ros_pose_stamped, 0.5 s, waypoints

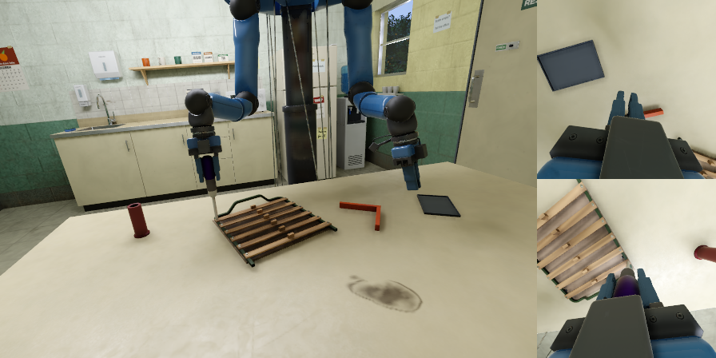R 489 -341 171, 15 3 -99, 18 -98 0, 38. L 522 261 113, 19 18 -96, 70 -71 0, 11. Base. Camera 1224 -130 412, -94 -4 -33, -2 100 -8
right_pose: {position: {x: 0.4887, y: -0.3412, z: 0.1711}, orientation: {x: -0.993, y: -0.090, z: -0.078, w: 0.007}}
right_gripper: {position: 0.0382}
left_pose: {position: {x: 0.5222, y: 0.2615, z: 0.1135}, orientation: {x: -0.916, y: -0.377, z: -0.124, w: 0.049}}
left_gripper: {position: 0.0106}
base: {forward: 0.0000, left: 0.0000, turn_left: 0.000}

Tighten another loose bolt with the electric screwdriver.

right_pose: {position: {x: 0.4890, y: -0.3412, z: 0.1688}, orientation: {x: -0.993, y: -0.088, z: -0.074, w: 0.009}}
right_gripper: {position: 0.0300}
left_pose: {position: {x: 0.5231, y: 0.2604, z: 0.1136}, orientation: {x: -0.916, y: -0.377, z: -0.124, w: 0.049}}
base: {forward: -0.0002, left: -0.0003, turn_left: 0.000}
